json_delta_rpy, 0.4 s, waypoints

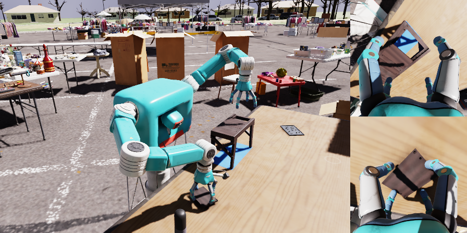R 429 -207 28, -1 0 -100, -43 -90 0, 81, tips 0 -47 123, 51 0 123, 0 48 123, -50 0 123. L 385 291 280, 0 0 -100, 2 100 0, 124, tips 0 69 123, 69 0 123, 0 -69 123, -69 0 123. Base. Camera 825 -938 722, -55 75 -38, 81 58 -2

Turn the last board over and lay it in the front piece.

{"right": {"position": {"x": -0.1, "y": -0.7, "z": 9.4}, "rotation": {"roll": 0.0, "pitch": 0.1, "yaw": 0.0}, "thumb": {"thumb_x": 0.0, "thumb_y": -0.3, "thumb_z": 0.1}, "index": {"index_x": -12.5, "index_y": 0.0, "index_z": -0.9}, "middle": {"middle_x": 0.0, "middle_y": 0.0, "middle_z": 0.2}, "ring": {"ring_x": 12.3, "ring_y": 0.0, "ring_z": -1.2}}, "left": {"position": {"x": 0.4, "y": 0.0, "z": -0.3}, "thumb": {"thumb_x": 0.0, "thumb_y": -0.1, "thumb_z": 0.0}, "index": {"index_x": -0.1, "index_y": 0.0, "index_z": 0.1}, "middle": {"middle_x": 0.0, "middle_y": 0.1, "middle_z": 0.1}, "ring": {"ring_x": 0.1, "ring_y": 0.0, "ring_z": 0.1}}, "base": {"forward": 0.1, "left": 0.0, "turn_left": 0.0}}
